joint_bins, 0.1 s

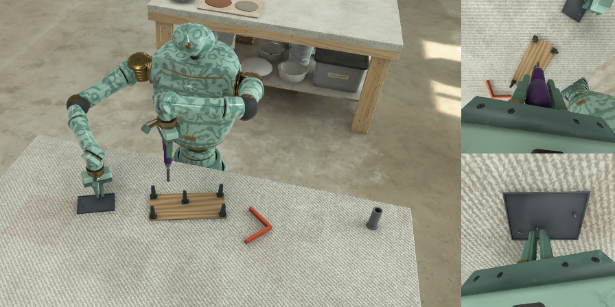R joints 77 44 -78 86 104 -101 -143, 547 -271 29, 0 0 -100, 58 -81 0, 8. L joints 119 10 -89 77 -116 121 -29, 523 16 310, 0 -1 -100, -82 -57 0, 35. Torso joints 255. Base. Camera 1794 445 1441, -76 -12 -65, -21 98 7

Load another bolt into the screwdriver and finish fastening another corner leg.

127 128 128 127 127 129 127 42 128 128 128 128 128 128 128 58 128 128 128 128
